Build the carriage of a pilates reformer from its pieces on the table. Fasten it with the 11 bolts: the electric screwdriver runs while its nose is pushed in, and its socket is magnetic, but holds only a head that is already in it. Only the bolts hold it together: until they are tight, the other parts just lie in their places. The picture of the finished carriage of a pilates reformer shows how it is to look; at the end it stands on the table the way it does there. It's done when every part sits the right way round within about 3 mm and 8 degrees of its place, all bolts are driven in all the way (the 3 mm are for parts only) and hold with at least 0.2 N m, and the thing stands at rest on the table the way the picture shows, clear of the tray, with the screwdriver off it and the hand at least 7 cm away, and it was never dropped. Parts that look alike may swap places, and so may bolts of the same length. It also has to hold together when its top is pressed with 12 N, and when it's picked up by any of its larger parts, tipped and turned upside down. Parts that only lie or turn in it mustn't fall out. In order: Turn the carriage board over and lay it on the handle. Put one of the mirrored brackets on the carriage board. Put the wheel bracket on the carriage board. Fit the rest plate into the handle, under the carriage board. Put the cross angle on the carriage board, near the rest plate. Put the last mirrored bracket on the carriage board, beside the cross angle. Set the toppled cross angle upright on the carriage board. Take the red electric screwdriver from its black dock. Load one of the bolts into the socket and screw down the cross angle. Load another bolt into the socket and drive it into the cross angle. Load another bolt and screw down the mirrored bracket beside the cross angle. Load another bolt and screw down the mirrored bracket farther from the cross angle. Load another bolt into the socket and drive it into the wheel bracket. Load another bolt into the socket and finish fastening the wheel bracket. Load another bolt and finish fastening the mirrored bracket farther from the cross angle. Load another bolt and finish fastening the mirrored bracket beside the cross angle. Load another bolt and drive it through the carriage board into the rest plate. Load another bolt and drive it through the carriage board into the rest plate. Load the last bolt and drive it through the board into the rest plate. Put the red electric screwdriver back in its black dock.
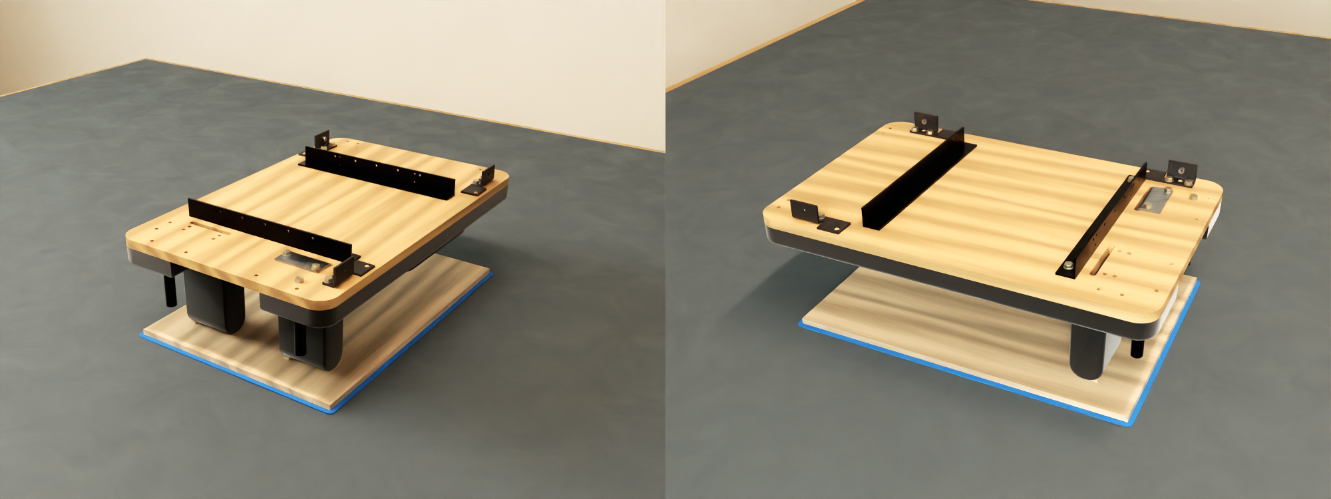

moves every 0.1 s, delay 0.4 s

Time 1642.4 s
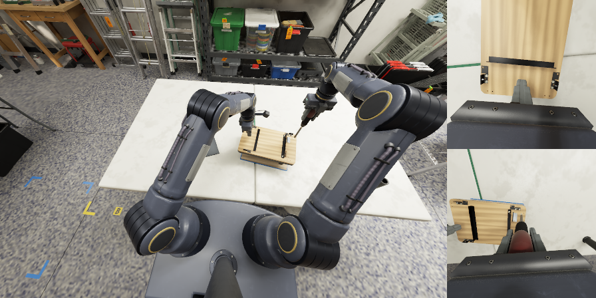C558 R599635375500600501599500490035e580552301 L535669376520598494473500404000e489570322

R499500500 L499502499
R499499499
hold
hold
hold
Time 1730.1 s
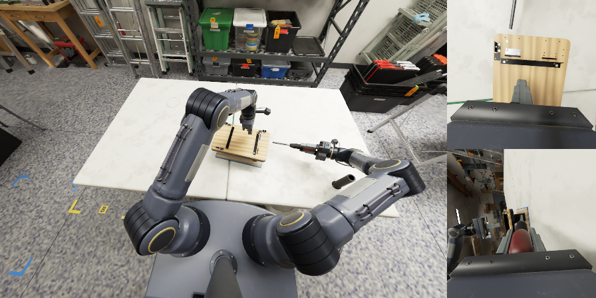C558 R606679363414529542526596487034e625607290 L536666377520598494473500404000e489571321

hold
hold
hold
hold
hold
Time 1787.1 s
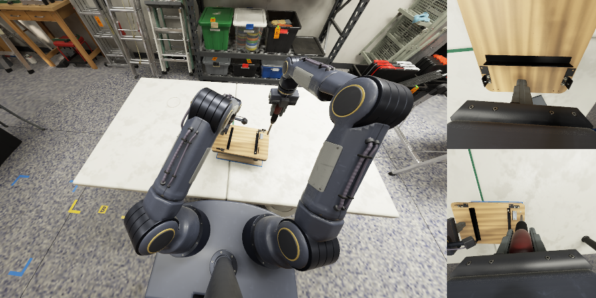C558 R564632376500600501599500490034e569550301 L498673378480598506473501404000e493567314

hold
hold
hold
hold
hold
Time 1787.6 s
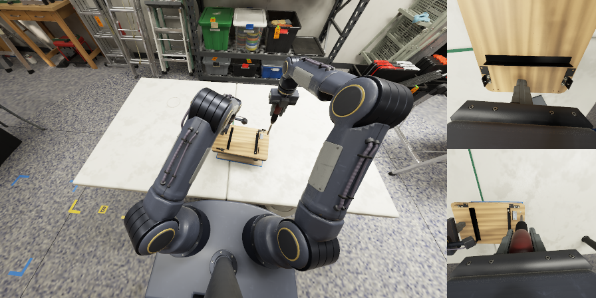C558 R564632376500600501599500490034e569550301 L498673378480598506473501404000e493567314

hold
hold
hold
hold
hold
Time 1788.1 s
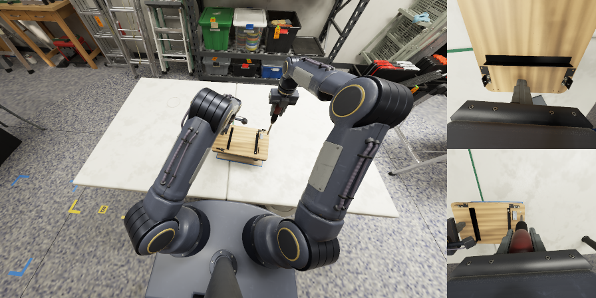C558 R564632376500600501599500490034e569550301 L498673378480598506473501404000e493567314

hold
hold
hold
hold
hold
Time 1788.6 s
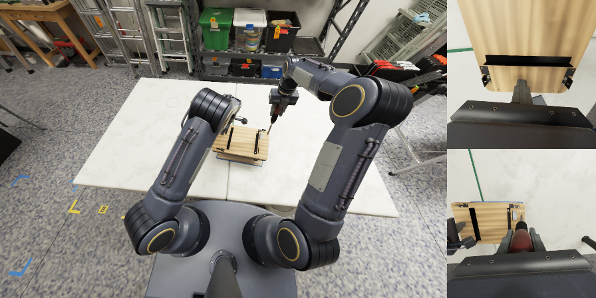C558 R564632376500600501599500490034e569550301 L498673378480598506473501404000e493567314

hold
hold
hold
hold
hold
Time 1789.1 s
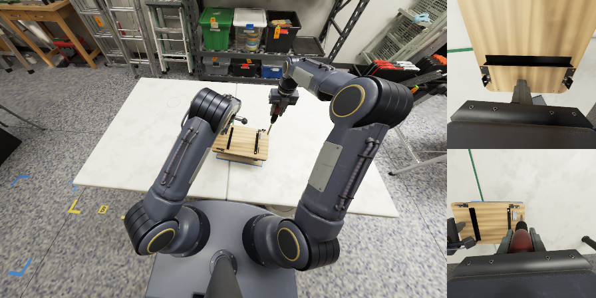C558 R564632376500600501599500490034e569550301 L498673378480598506473501404000e493567314

hold
hold
hold
hold
hold
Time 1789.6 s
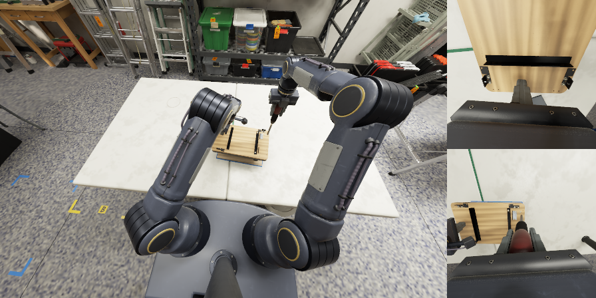C558 R564632376500600501599500490034e569550301 L498673378480598506473501404000e493567314

hold
hold
hold
hold
hold
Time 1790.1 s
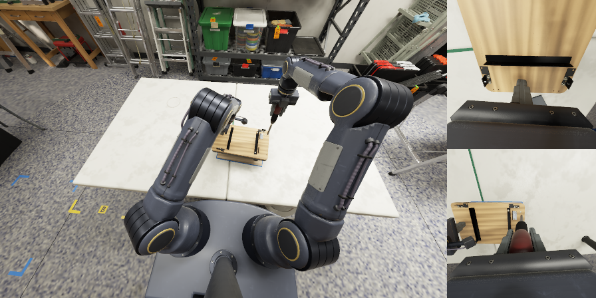C558 R564632376500600501599500490034e569550301 L498673378480598506473501404000e493567314

hold
hold
hold
hold
hold
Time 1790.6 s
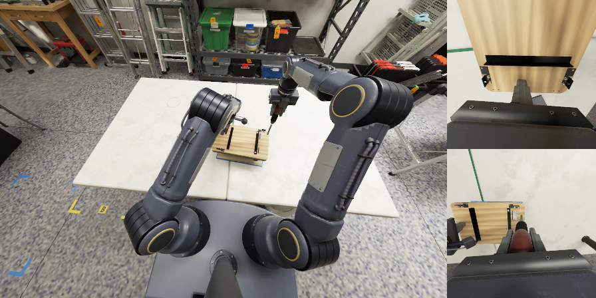C558 R564632376500600501599500490034e569550301 L498673378480598506473501404000e493567314

hold
hold
hold
hold
hold
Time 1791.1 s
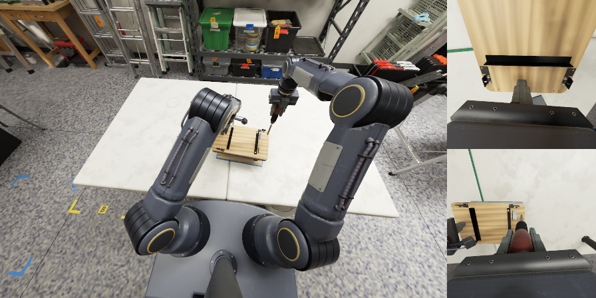C558 R564632376500600501599500490034e569550301 L498673378480598506473501404000e493567314

hold
hold
hold
hold
hold
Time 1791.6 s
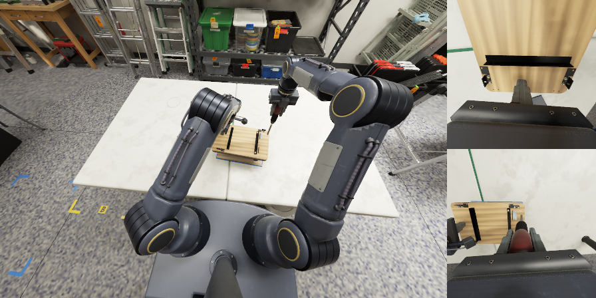C558 R564632376500600501599500490034e569550301 L498673378480598506473501404000e493567314

hold
hold
hold
hold
hold
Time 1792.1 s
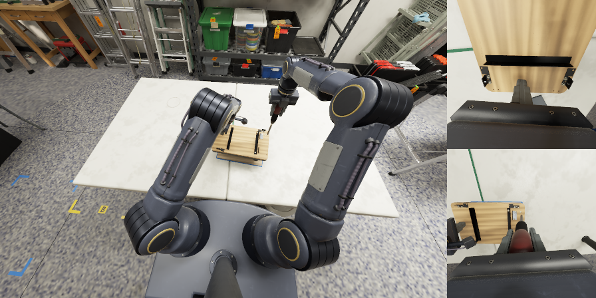C558 R564632376500600501599500490034e569550301 L498673378480598506473501404000e493567314

hold
hold
hold
hold
hold
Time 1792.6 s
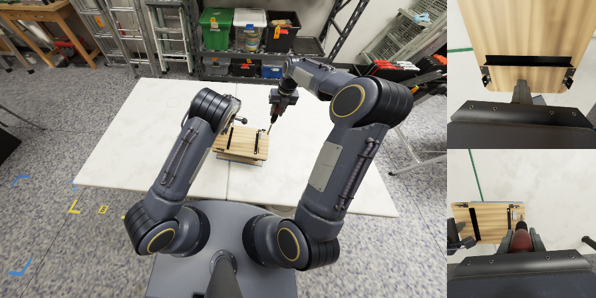C558 R564632376500600501599500490034e569550301 L498673378480598506473501404000e493567314

hold
hold
hold
hold
hold
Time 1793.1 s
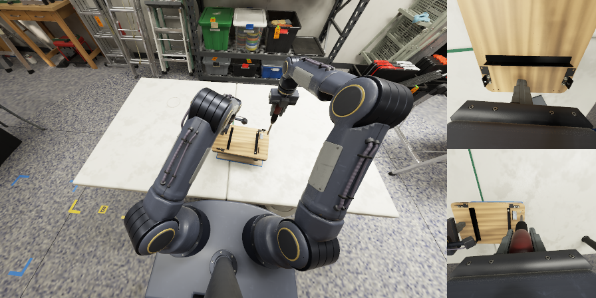C558 R564632376500600501599500490034e569550301 L498673378480598506473501404000e493567314

hold
hold
hold
hold
hold
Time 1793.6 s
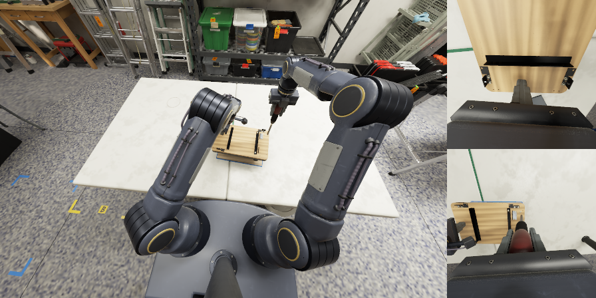C558 R564632376500600501599500490034e569550301 L498673378480598506473501404000e493567314

hold
hold
hold
hold
hold
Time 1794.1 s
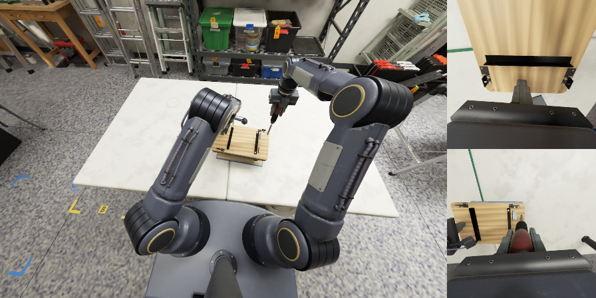C558 R564632376500600501599500490034e569550301 L498673378480598506473501404000e493567314

hold
hold
hold
hold
hold
